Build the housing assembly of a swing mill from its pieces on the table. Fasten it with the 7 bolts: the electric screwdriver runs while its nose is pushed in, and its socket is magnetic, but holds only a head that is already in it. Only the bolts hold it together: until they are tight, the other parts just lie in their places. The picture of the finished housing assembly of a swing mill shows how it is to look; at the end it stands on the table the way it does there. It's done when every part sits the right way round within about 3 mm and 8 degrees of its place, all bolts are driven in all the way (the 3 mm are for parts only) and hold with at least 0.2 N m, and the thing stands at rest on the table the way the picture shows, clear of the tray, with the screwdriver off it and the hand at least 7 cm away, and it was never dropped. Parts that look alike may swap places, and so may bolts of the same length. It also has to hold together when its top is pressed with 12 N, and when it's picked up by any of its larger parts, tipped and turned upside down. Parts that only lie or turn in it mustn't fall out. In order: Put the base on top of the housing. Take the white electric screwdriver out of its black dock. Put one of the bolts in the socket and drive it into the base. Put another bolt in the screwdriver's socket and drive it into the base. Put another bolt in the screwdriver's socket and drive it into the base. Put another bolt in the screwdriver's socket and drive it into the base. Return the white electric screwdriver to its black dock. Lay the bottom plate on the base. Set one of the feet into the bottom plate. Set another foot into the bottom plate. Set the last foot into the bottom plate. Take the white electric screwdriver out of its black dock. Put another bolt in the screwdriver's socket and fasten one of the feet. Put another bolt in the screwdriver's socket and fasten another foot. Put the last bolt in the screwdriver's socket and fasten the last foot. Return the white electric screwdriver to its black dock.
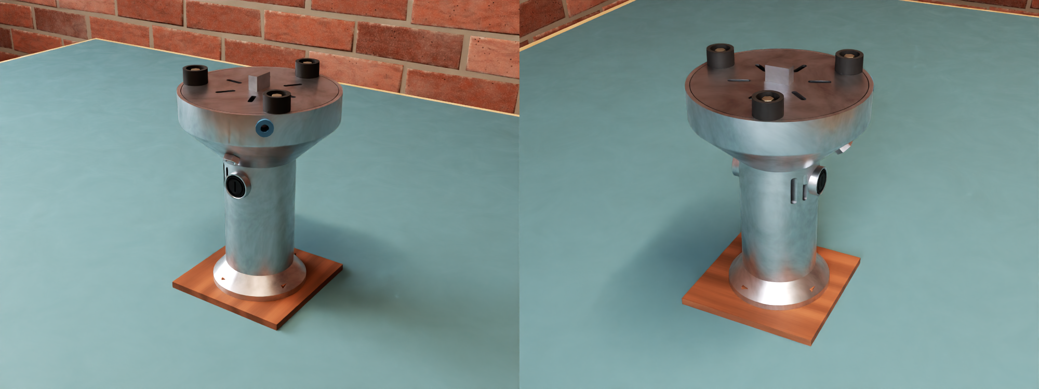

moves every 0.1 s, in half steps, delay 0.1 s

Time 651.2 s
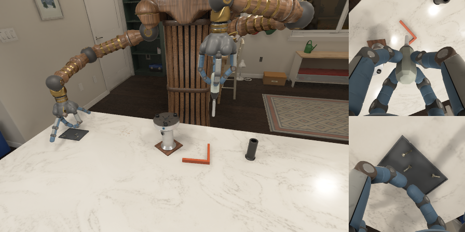C532 R342653477500600500405500530009t500486663i646500658m500514662r354500657e350572581 L537569431501600500599499486027t500522678i524500678m500476679r477500678e631519474

L413464527501502503500
L412462529e424476472
L410464532500502500500
L406466530e414476477
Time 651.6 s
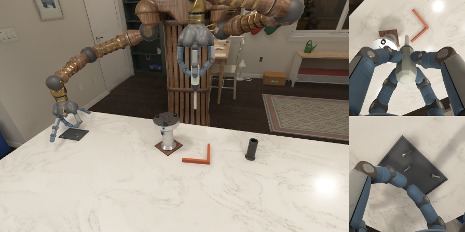C532 R342653477500600500405500530009t500486663i646500658m500514662r354500657e350572581 L517561437501600500599499485027t500522678i524500678m500476679r477500678e616513468

L405466529499502502500
L406464527e408478485
L406464527501502503500
L405464529e404478492
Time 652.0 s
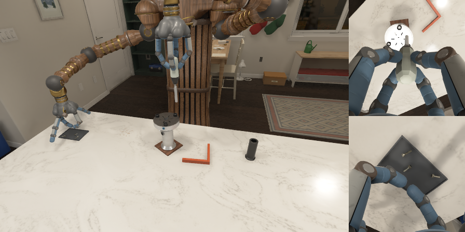C532 R342653477500600500405500530009t500486663i646500658m500514662r354500657e350572581 L495555442501600500599499484027t500522678i524500678m500476679r477500678e597507464

L406466527499502502500
L407464528e401480502
L409464530499502502500
L410464528r530500480e403482511
